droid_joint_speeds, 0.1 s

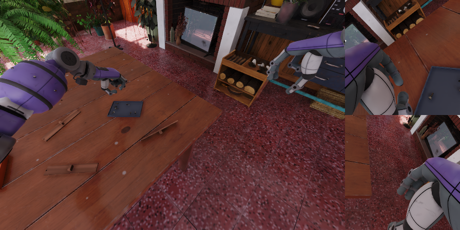R joints 78 71 -23 120 74 -86 26, 485 -300 253, 0 0 -100, 98 21 0, 48, tips 15 15 124, 24 78 125, 6 78 125, -10 40 66. L joints 87 40 -45 67 81 -62 -36, 656 235 79, 7 -6 -100, -70 71 -9, 4, tips 17 -33 106, 18 -61 107, 6 -43 74, -10 -40 66. Torso joints 363. Base. Head -1 50. Camera 183 -1 477, 64 -1 -77, -1 -100 0

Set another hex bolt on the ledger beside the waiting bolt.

[0.01, -0.01, -0.01, -0.01, -0.01, -0.01, 0.00, 0.51, 0.000, 0.000, 0.000, 0.000, 0.000, 0.000, 0.000, 0.000, 0.000, 0.000, 0.000, 0.000, -0.07, -0.04, 0.00, -0.05, -0.02, 0.08, -0.04, 0.96, 0.000, 0.000, 0.000, 0.000, 0.000, 0.000, 0.000, 0.000, 0.000, 0.000, 0.000, 0.000, 0.000, 0.000, 0.000, 0.00, 0.00, 0.00]
